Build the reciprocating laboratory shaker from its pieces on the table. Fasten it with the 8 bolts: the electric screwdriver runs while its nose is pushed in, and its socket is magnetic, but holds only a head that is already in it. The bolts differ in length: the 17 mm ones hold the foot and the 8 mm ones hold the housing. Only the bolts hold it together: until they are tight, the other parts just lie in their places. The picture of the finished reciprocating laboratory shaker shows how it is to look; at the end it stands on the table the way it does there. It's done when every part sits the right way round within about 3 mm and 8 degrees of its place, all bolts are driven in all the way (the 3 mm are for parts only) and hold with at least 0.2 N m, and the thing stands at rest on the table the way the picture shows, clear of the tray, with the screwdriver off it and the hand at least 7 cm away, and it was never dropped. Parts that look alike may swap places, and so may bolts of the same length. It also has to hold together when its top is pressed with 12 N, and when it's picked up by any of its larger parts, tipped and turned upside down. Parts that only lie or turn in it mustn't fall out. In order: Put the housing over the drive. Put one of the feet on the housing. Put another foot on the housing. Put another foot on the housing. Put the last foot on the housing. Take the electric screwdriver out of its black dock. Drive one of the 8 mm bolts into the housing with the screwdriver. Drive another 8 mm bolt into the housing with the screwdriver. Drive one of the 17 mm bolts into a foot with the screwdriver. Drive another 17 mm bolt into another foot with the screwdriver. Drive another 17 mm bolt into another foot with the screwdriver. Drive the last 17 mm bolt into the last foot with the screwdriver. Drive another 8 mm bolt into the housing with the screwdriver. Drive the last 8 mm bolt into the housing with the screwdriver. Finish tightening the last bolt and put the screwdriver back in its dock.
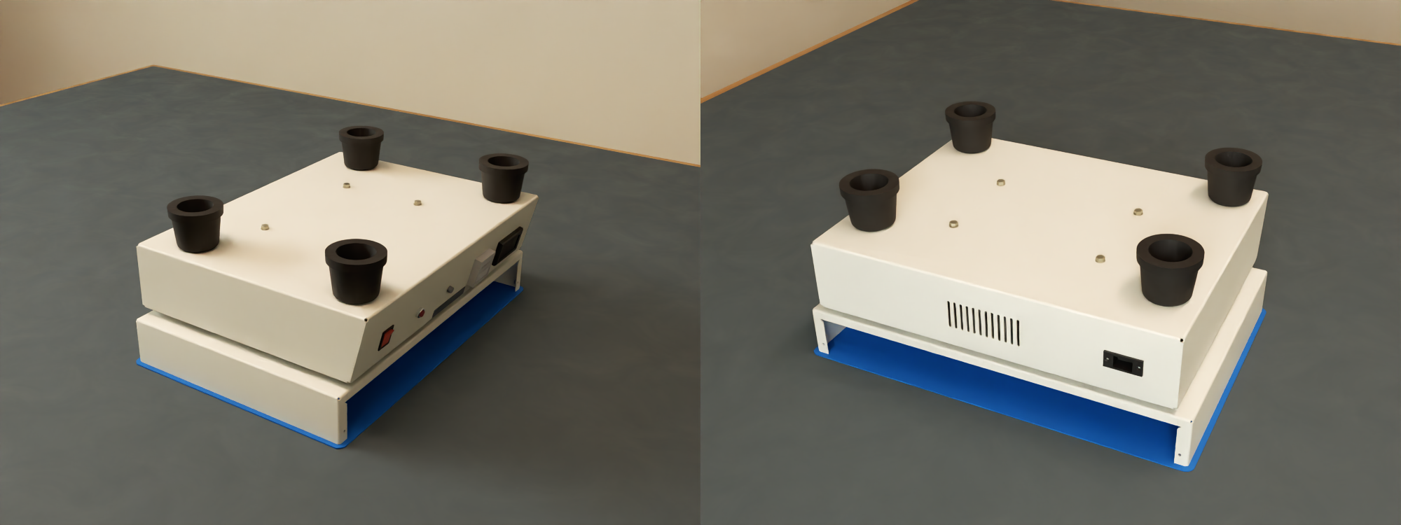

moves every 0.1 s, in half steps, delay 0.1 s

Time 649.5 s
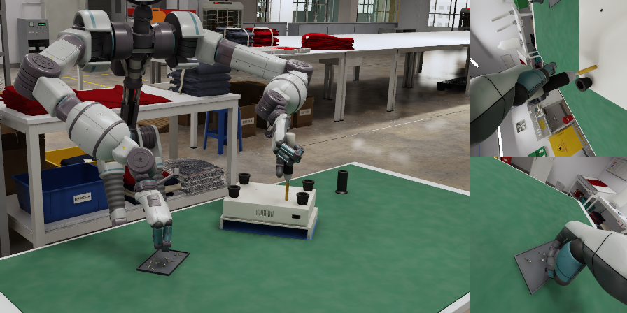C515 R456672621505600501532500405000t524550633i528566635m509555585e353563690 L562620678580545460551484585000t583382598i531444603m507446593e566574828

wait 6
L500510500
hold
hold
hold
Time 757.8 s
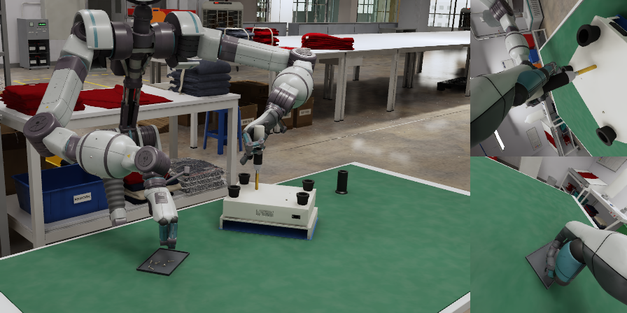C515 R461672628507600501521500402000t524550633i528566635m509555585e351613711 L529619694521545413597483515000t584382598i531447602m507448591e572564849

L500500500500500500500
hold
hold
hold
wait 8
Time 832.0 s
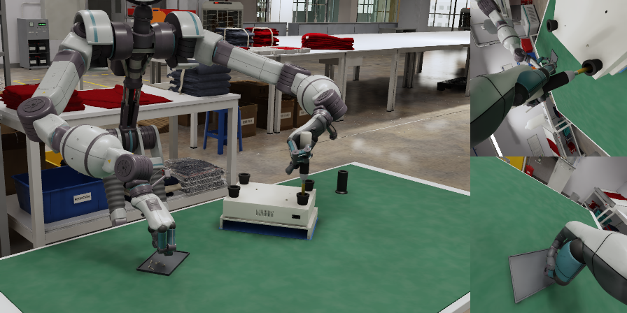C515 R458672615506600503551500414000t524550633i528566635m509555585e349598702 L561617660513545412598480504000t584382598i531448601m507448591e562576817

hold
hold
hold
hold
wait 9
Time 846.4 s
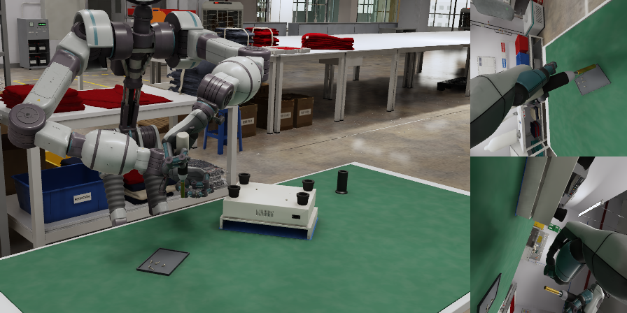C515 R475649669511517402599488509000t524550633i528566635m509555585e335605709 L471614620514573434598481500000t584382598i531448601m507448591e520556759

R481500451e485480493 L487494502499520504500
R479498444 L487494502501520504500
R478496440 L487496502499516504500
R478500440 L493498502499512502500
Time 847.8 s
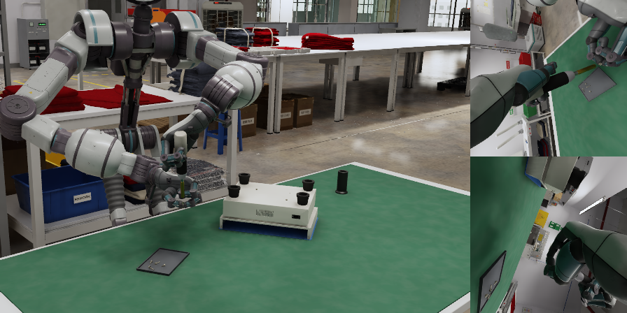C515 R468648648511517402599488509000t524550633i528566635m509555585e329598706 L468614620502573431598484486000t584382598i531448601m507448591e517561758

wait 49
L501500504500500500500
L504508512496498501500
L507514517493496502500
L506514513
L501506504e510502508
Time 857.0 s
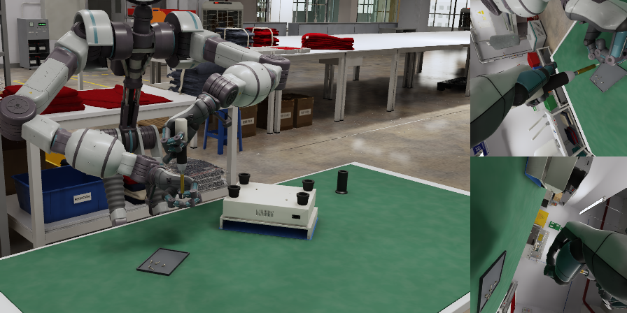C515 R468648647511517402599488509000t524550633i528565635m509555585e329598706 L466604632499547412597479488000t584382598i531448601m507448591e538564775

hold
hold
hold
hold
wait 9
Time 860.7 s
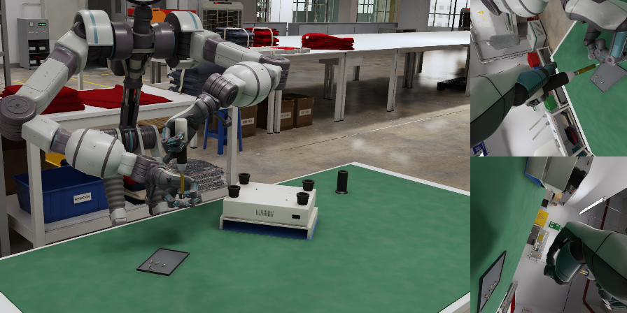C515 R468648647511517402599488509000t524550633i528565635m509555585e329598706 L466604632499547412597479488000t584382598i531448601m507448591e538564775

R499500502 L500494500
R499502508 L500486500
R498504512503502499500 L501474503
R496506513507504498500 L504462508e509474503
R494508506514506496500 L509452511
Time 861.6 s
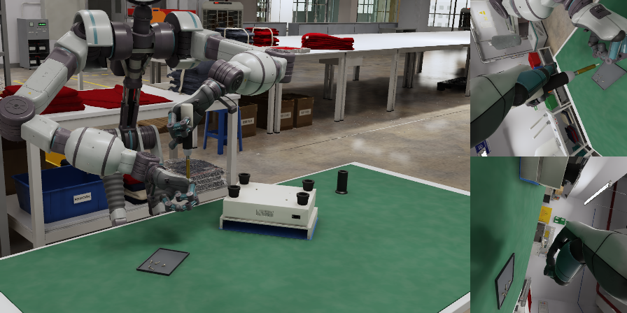C515 R465653646504539408598480495000t524550633i528565635m509555585e329598707 L474594641499547412597479488000t584382598i531448601m507448591e546558783

R485514463537516489500 L567522571e555518576
R486512461537516489500 L567522571
R484514461535516489500e504476489 L566524573501500503500e548520584
R486514461535516489500 L566526573e545520585
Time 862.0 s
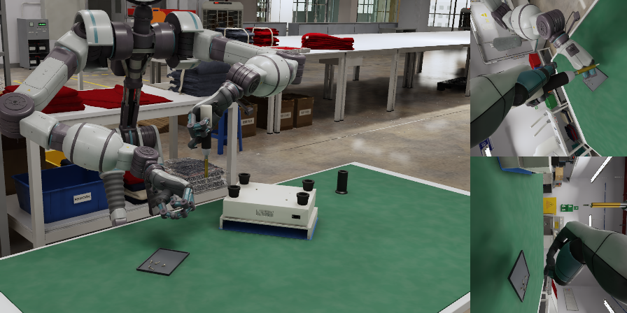C515 R462657639498558419595477481000t524550633i528565635m509555585e329595705 L486598654499546411597480488000t584382598i531448601m507448591e557562799

R486510461535516489500 L568526574499500502500e543520586
R485516463537516489500 L566528573
R486514459537516489500 L560524567e531518578
R486514459535516489500 L549516555501502503500
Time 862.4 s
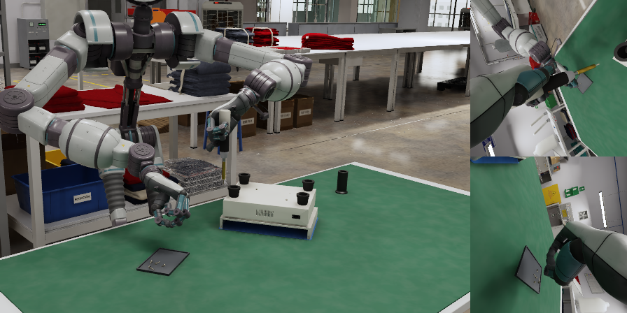C515 R459661632495577437590477464000t524550633i528565635m509555585e331591702 L499603669499545411597481489000t584382598i531448601m507448591e564567816

R484516459535516489500 L535510539e516506548
R482522460535516489500 L523508527502500501500
R481518458535514489500
R481518458537514489500 L503502503
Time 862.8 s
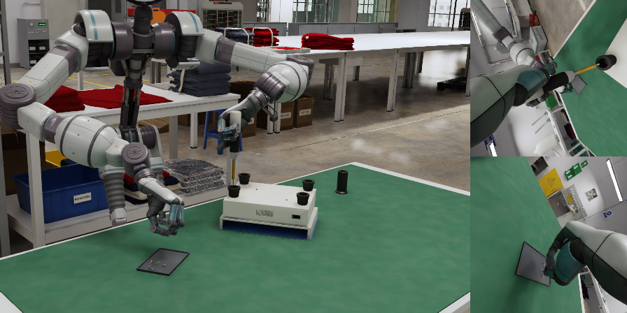C515 R455666624495592461583482448000t524550633i528565635m509555585e333587700 L505605675498545411598481488000t584382598i531448601m507448591e567568823

R481516458537516489500 L498500499
R482514458535516489500
R482516458535516489500
R482516458535516489500
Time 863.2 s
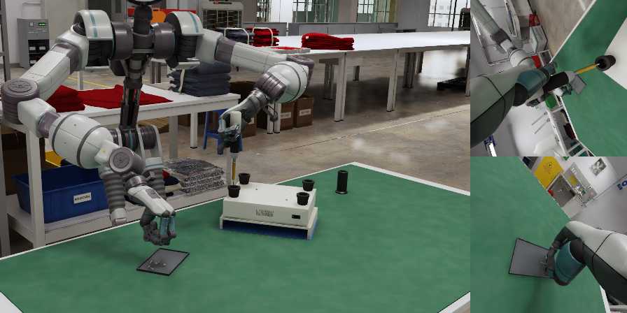C515 R452670616500599486576491435000t524550633i528565635m509555585e338582697 L505605674498545411598481489000t584382598i531448601m507448591e567568823

R486514461531514489500
R487516470526512492500e532498494
R490512480519508494500
R494506485512506496500
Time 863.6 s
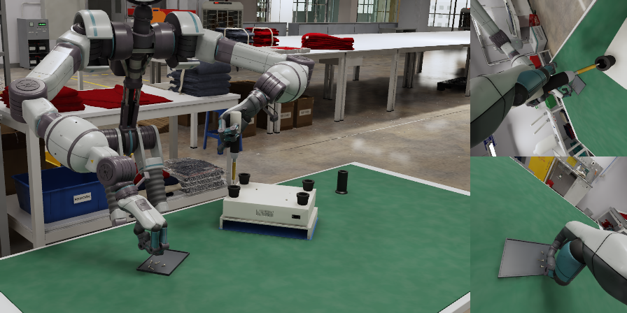C515 R450672611504600502571499429000t524550633i528565635m509555585e344582696 L505605674498545411598481489000t584382598i531448601m507448591e567568823

hold
hold
R497498501500500500500
hold
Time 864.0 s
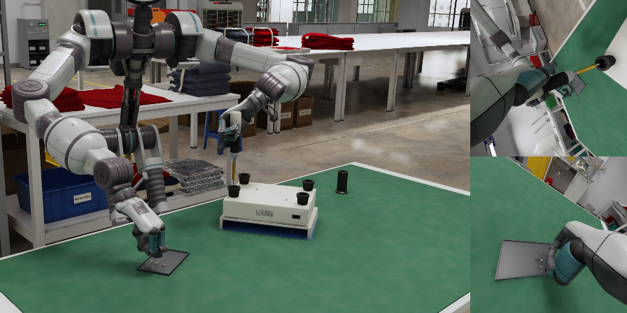C515 R450673610505600505570500428000t524550633i528565635m509555585e345582696 L505605674498545411598481488000t584382598i531448601m507448591e567568823

hold
hold
R500500500
hold
hold
R500500500
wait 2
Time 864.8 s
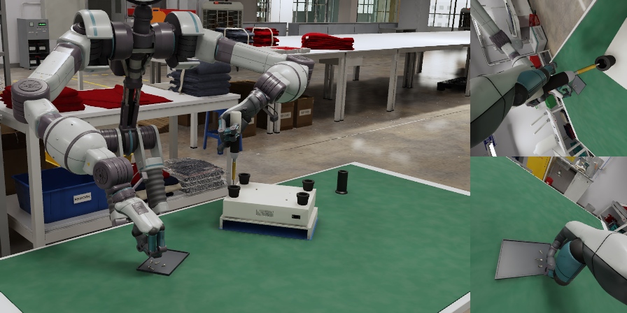C515 R449673610505600505570500428000t524550633i528565635m509555585e345582696 L505605674498545411598481488000t584382598i531448601m507448591e567568823

hold
hold
hold
hold
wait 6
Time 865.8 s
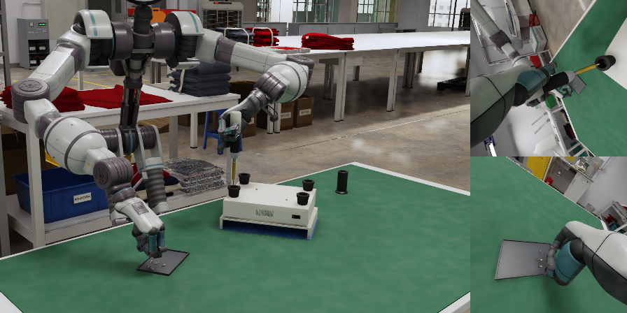C515 R449673610505600505570500428000t524550633i528565635m509555585e345582696 L505605674498545411598481488000t584382598i531448601m507448591e567568823

hold
hold
hold
hold
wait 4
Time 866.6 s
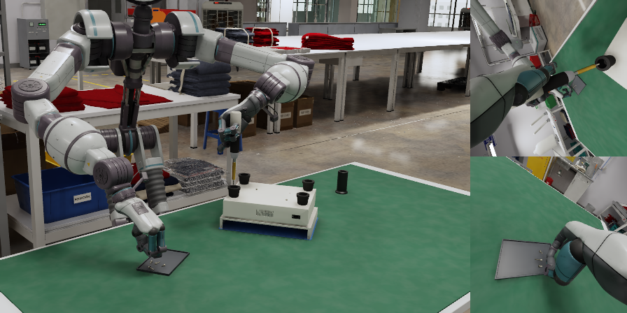C515 R449673610505600505570500428000t524550633i528565635m509555585e345582696 L505605674498545411598481488000t584382598i531448601m507448591e567568823

hold
hold
hold
hold
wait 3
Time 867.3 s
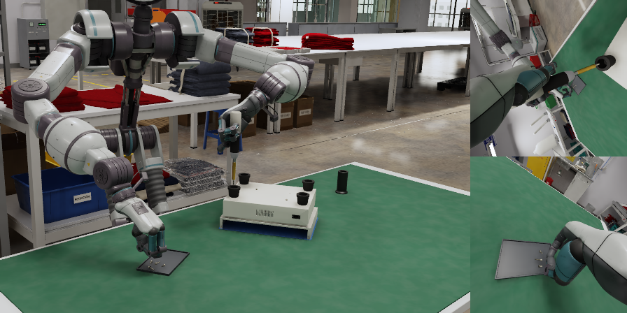C515 R449673610505600505570500428000t524550633i528565635m509555585e345582696 L505605674498545411598481488000t584382598i531448601m507448591e567568823

hold
hold
hold
hold
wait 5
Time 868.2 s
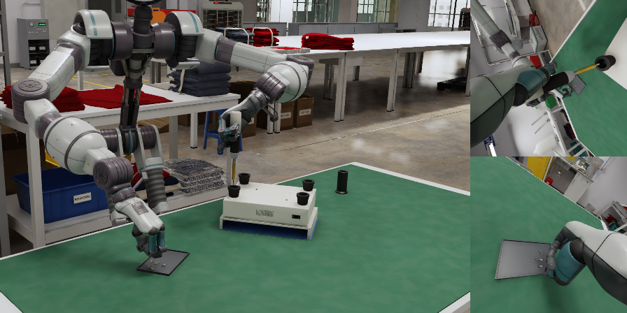C515 R449673610505600505570500428000t524550633i528565635m509555585e345582696 L505605674498545411598481488000t584382598i531448601m507448591e567568823

hold
hold
hold
hold
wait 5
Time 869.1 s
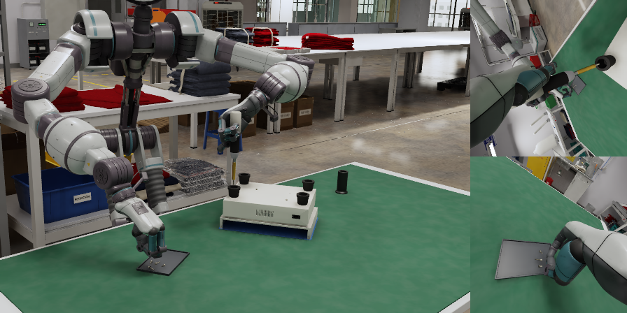C515 R449673610505600505570500428000t524550633i528565635m509555585e345582696 L505605674498545411598481488000t584382598i531448601m507448591e567568823

hold
hold
hold
hold
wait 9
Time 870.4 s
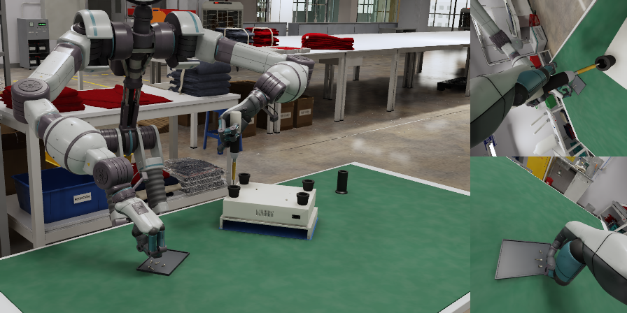C515 R449673610505600505570500428000t524550633i528565635m509555585e345582696 L505605674498545411598481488000t584382598i531448601m507448591e567568823

hold
hold
hold
hold
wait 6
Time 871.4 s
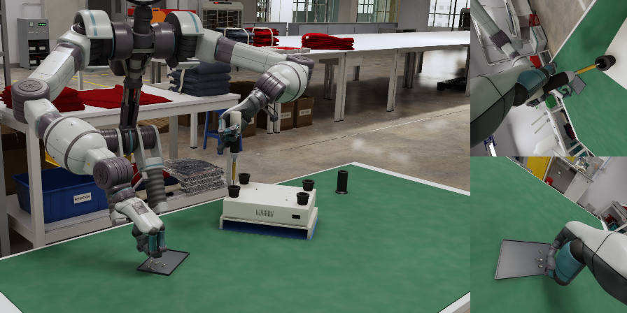C515 R449673610505600505570500428000t524550633i528565635m509555585e345582696 L505605674498545411598481488000t584382598i531448601m507448591e567568823

hold
hold
hold
hold
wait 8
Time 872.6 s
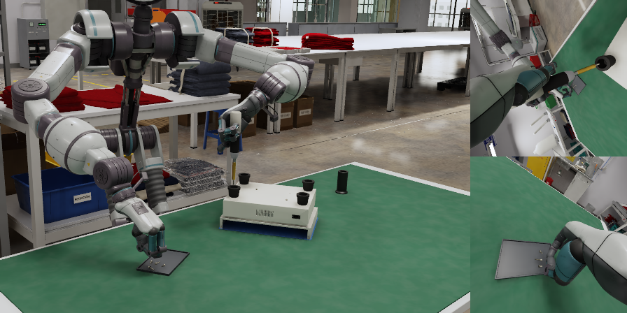C515 R449673610505600505570500428000t524550633i528565635m509555585e345582696 L505605674498545411598481488000t584382598i531448601m507448591e567568823

hold
hold
hold
hold
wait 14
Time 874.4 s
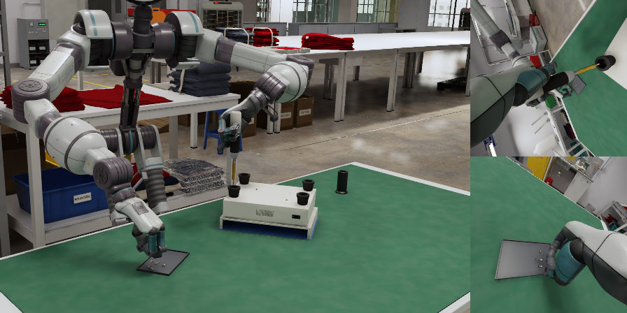C515 R449673610505600505570500428000t524550633i528565635m509555585e345582696 L505605674498545411598481488000t584382598i531448601m507448591e567568823

hold
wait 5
R503504503t501500500i500501500m500500502 L502504501
R506508508t500497500i499505500m500499504 L502508501
R511514512t500494501i499507501m500498505 L502518501
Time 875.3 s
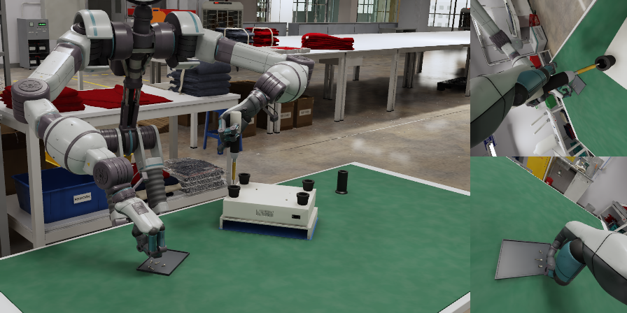C515 R450673611505600505570500428000t524550633i528566635m509554586e346583696 L505606674498545411598481488000t584382598i531448600m507448591e566568823

R514516515m500499505 L502522501
R514516513500502500500t500497500m500500503 L502526501
R511514510m500501502 L501522498
R505512504m500501502 L500514500
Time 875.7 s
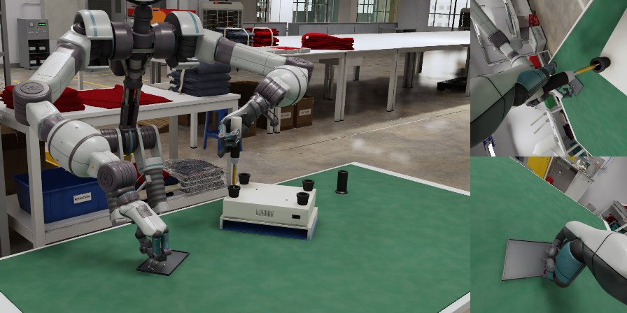C515 R452677614505600505569500428000t524545633i527572636m509553591e347584696 L505611674498545411598481488000t584382598i531448600m507448591e566572823

R501514503 L500508500
R500514500 L501504503e502496501
R500510500 L500504500
R500510500 L500504500
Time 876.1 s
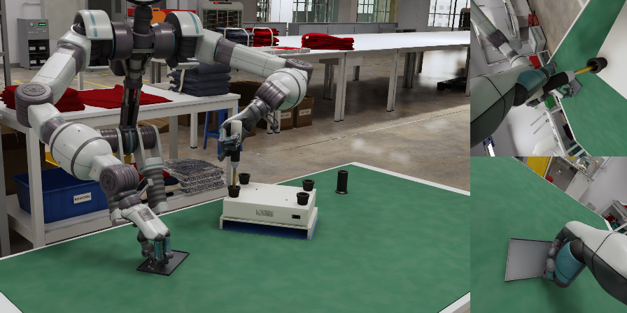C515 R453679614505600505569500428000t524545633i527572636m509554593e348586697 L505613674498545411598481489000t584382598i531448600m507448591e566572823

R500506500 L498504499
L499502502
L499502502
hold
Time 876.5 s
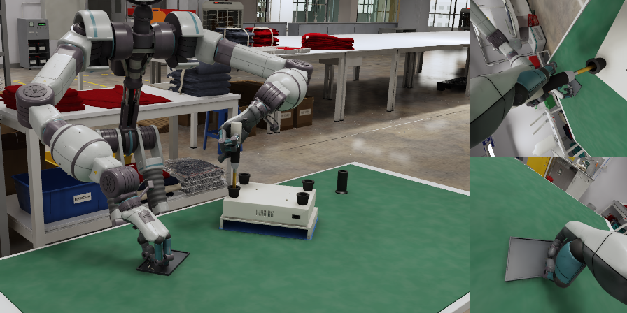C515 R453680614505600505569500428000t524545633i527572635m509554593e348586697 L505614674498545411598481488000t584382598i531448600m507448591e566572823

L500500500
Ri500501500
hold
hold
hold
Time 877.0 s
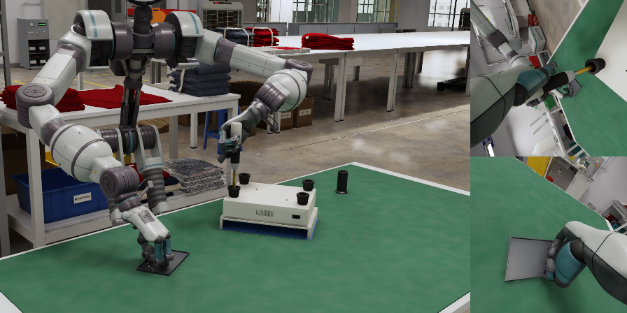C515 R453680614505600505569500428000t524545633i527572635m509554593e348586697 L505614674498545411598481488000t584382598i531448600m507448591e565573823

hold
Rt500499501
Ri499500501
hold
hold
hold
hold
hold
hold
hold
hold
hold
Ri500501501
hold
Rt501499500
hold
hold
Ri499501501
Rt499500500
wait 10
Rt500502500i500498500
Rt500505500i500495500
L500500500
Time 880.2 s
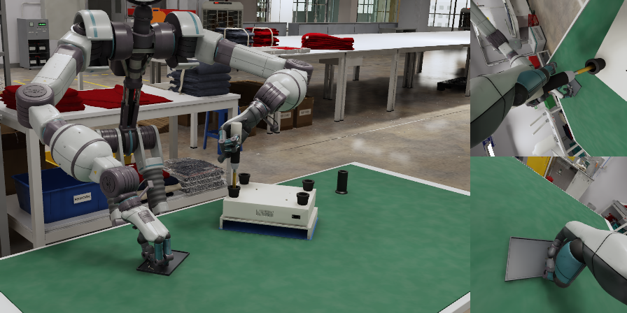C515 R453680614505600505569500428000t524546633i527570635m509554593e348586697 L505614674498545411598481488000t584382598i531448600m507448591e565573823

Rt500504500i500495500
Rt500504500i500497500
Rt500500499i500499500 L500500500
Rt500501499i500498499m500500497 L499502497
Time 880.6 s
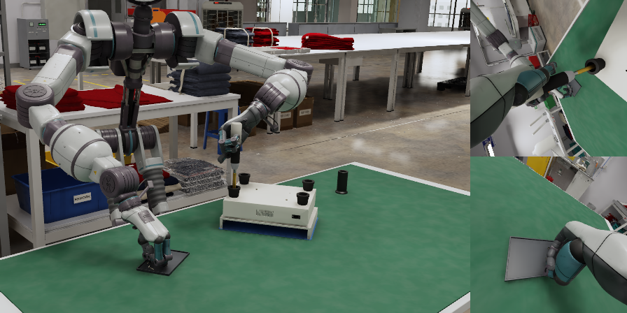C515 R453680614505600505569500428000t524549633i528566635m509554593e348586697 L505614674498545411598481488000t584382598i531448600m507448591e565573823

Rt500501499m500499496 L499504497
L499504497
Rm500500496 L500504500
L500504500500500500500
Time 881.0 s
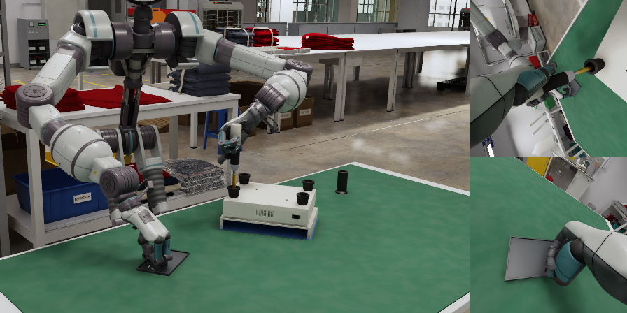C515 R453680614505600505569500428000t524549633i528566635m509553589e348586697 L505615674498545411598481488000t584382598i531448600m507448591e565573823

Rm500501497 L502506501
Rm500501498 L503510499498500499500
L503514499
L501514498
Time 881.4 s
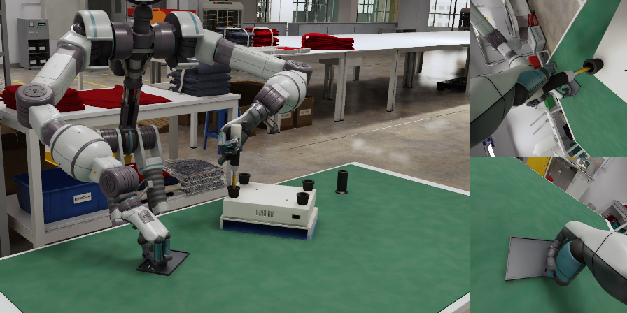C515 R453680614505600505569500428000t524549633i528566635m509555585e348586697 L505616674498545411598481488000t584382598i531448600m507448591e565574823

L501512498
Rt501502499
L501510498496500501500
L499510497
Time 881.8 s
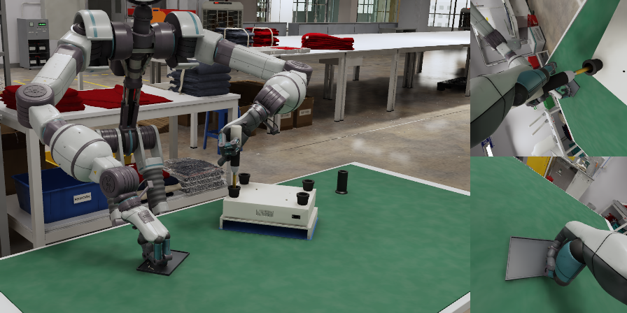C515 R453680614505600505569500428000t524549633i528566635m509555585e348586697 L505617674498545411597481488000t584382598i531448600m507448591e565574823

hold
hold
R501498498
R501492498
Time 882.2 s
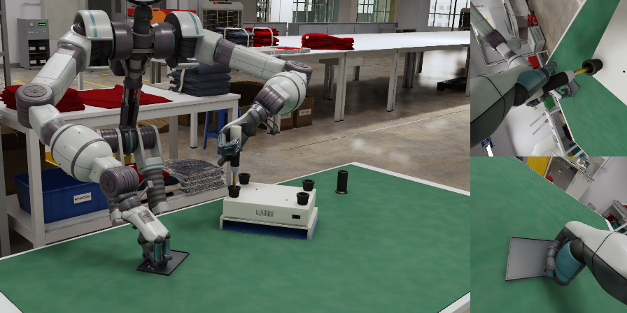C515 R453680614505600505569500428000t524549633i528566635m509555585e348586697 L505617674498546411597481488000t584382598i531448600m507448591e565574823

R501486498 L501508498
R501482496 L503508499
R496478492e496482494
R489476488 L500510500
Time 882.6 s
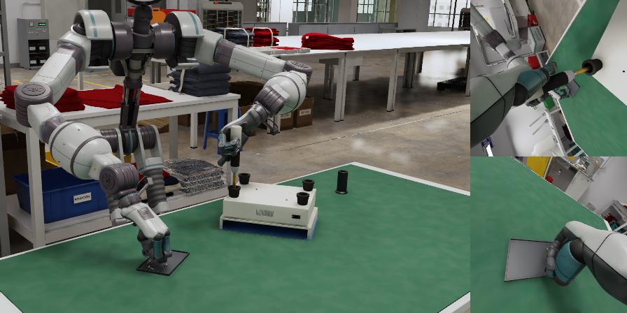C515 R452677613505600505569500428000t524549633i528566635m509555585e347585696 L505617674498546411597481488000t584382598i531448600m507448591e565574823

R483474482
R482484483 L498510499
R489490488
L499508496
